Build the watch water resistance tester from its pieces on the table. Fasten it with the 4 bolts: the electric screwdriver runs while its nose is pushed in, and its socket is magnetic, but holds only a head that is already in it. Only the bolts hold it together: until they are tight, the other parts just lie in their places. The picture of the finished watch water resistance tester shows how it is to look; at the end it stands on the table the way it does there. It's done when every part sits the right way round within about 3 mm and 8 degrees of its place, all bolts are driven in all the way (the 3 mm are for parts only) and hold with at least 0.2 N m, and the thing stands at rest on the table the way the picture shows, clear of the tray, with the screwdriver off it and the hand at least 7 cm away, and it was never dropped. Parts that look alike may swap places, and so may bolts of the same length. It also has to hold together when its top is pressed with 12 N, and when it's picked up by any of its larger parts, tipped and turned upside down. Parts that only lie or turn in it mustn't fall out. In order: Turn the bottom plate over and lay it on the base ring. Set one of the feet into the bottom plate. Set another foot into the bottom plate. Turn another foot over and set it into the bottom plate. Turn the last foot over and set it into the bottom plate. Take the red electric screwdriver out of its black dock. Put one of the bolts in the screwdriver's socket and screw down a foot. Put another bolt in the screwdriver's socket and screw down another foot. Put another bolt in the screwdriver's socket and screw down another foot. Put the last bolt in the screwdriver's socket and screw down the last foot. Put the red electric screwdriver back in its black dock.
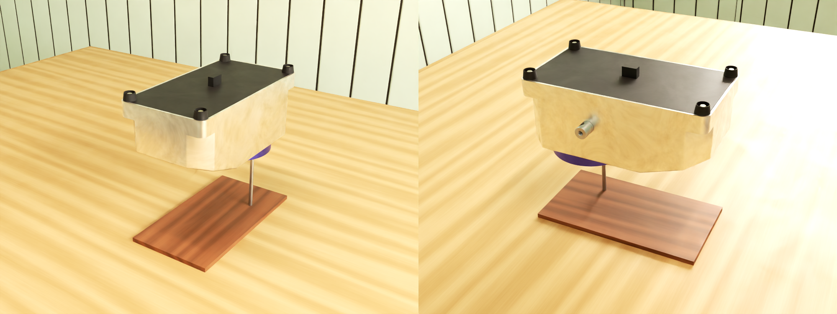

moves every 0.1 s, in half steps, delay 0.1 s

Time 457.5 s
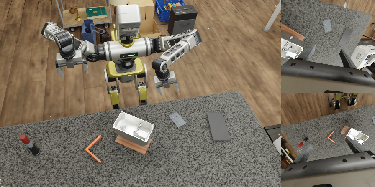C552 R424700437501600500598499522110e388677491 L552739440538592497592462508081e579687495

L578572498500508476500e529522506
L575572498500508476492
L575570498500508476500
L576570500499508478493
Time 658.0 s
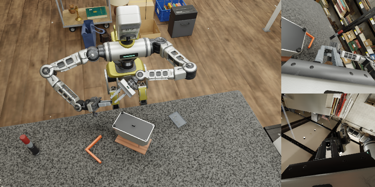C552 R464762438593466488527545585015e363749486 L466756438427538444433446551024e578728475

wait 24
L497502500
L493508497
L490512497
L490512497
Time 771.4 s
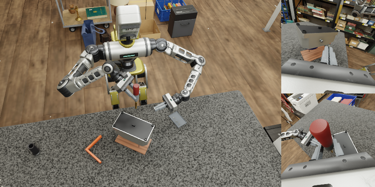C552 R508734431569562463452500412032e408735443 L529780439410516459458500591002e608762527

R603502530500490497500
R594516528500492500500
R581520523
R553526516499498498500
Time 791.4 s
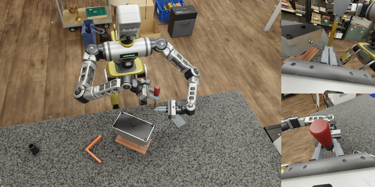C552 R531746439579561505507500400032e425746441 L529779439402516507507500600002e596769506

R500504500500522500500 L500498500500478500500
R499502498500534500500 L500496500500466500500
R500500500500538500500 L498496501500462500500
R499500498500538500500 L499496498498462501500
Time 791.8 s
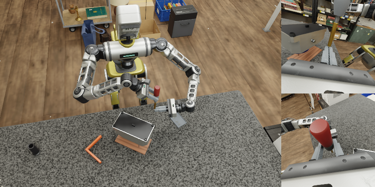C552 R531746438579561492489500401032e424744440 L529780439402517490490500599001e601769516

R500502497500538500500 L500498500500462503500
R500500497500540500500 L502500499501460502500
R499500498500540500500 L500498500500460500500
R500498500499530498500 L500498500500470500500
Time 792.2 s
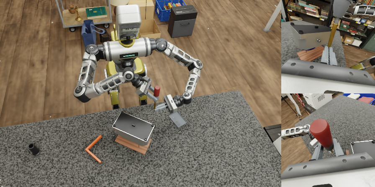C552 R531746438572562470461500408032e428741440 L529779439409516462462500592001e605766528

R500500500499506498500 L502498499498494501500
R500500500502490499500 L502500499498510501500
L499500498500510500500
hold
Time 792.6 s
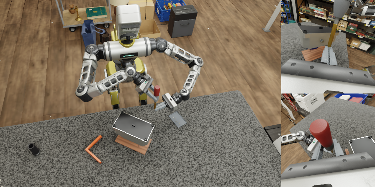C552 R531746438571562467457501410032e428741440 L529779438411516458458500591001e605767528

hold
hold
Re506514501 Le484532509
hold
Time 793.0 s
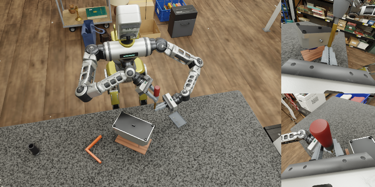C552 R531746438571562467457501410032e428742440 L529779438410516459459500591001e604769529

hold
hold
hold
R500498500500500500500
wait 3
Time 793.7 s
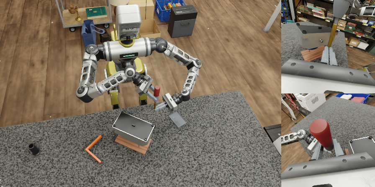C552 R531746438571562467457500410032e429743440 L529779438410516459458500591001e603771529

hold
hold
hold
hold
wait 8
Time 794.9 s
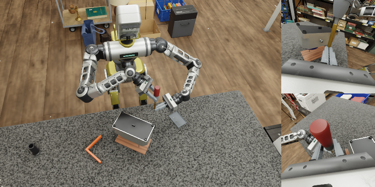C552 R531746438571562467457500410032e429743440 L529779438410516459458500591001e603771529

hold
hold
hold
hold
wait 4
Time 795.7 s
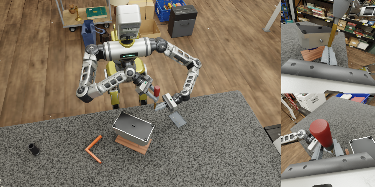C552 R531746438571562467457500410032e429743440 L529779438410516459458500591001e603771529

hold
hold
hold
hold
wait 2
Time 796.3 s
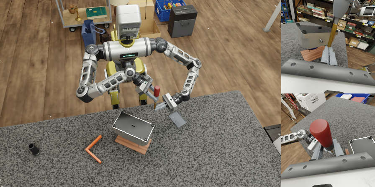C552 R531746438571562467457500410032e429743440 L529779438410516459458500591001e603771529

hold
hold
hold
hold
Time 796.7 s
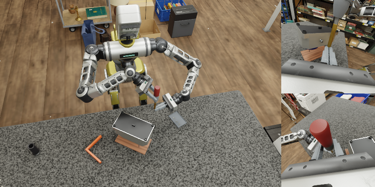C552 R531746438571562467457500410032e429743440 L529779438410516459458500591001e603771529

hold
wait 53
L500500500500500500514
L500500500500500500508
hold
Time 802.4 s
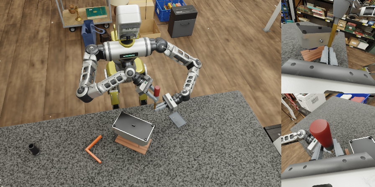C552 R531746438571562467457500410032e429743440 L529779438410516459458500591014e603771529

hold
R498494501 L504500502
R500476500 L519502509500502497500
R500456497500502500500 L534506517500504490500
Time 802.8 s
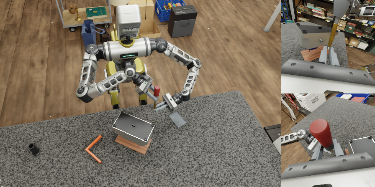C552 R531744438571562467457501410032e429742440 L531779439410517459459500591009e604770530

R498448487500512500500 L538512519500508480500
R495452472499522498500 L536518516502512472500
R494462450499530498500 L535524514501514467500
R492472437500534500500 L535528514503514466500
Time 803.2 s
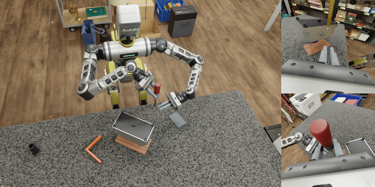C552 R530735432566562457445501417032e432735439 L539783443412534466467507594009e607764531

R490482431500534500500 L534530513503514466500
R492488430499534498500 L533530508502516464500
R490496428499534498500 L533530508502516464500
R491504433500534500500 L533532508502516464500
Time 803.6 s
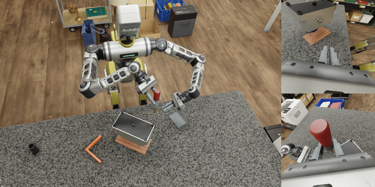C552 R529732416553562442426501433032e436731440 L546790445421556477480513597009e608760528

R492518447498532501500 L533534508502514464500
R494530460498526501500 L532532507502514464500
R496534481500516500500 L530532508503516466500
R498530494 L530532508503516466503
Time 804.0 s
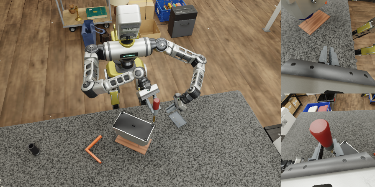C552 R527738407541562433414500449032e439732440 L553797447436575486495515599009e608758524

R498518501 L530534508502514464503
L533532508502514464500
L532532507502516464496
L533532506502516464500
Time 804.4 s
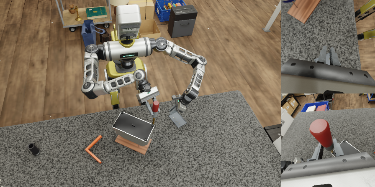C552 R527741407540562433414500449032e438733440 L560804448456590493509513599007e607758521

L531534505502514464500
L529534506502514464500
L526532506503514466500
L526534506503514466500
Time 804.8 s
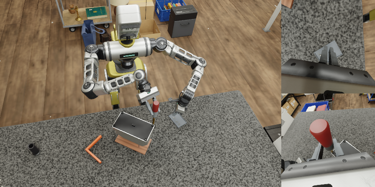C552 R527741407540562433414500449032e438733440 L567811449480598498523507597007e606758517

L522536504501514467500
L518538502500512473500
L511540502501508484500
L504536502501504492500
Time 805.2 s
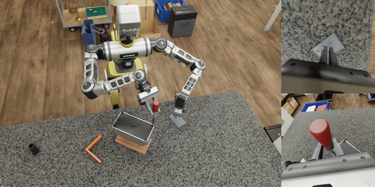C552 R527741407540562433414500449032e438733440 L570819450499600499532501595007e604760514

L501522502
hold
hold
hold
hold
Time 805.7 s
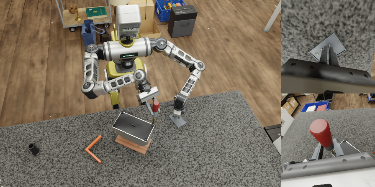C552 R527741407540562433414500449032e438733440 L571822450500600500532500595007e604761514

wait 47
R500502500
R497506500
R497508500
R499506498
R500506500
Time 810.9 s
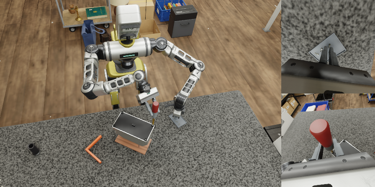C552 R527742407540562433414500449032e438734440 L571822450500600500532500595007e604761514

R500504500
R498504501
R501502502
R501502502
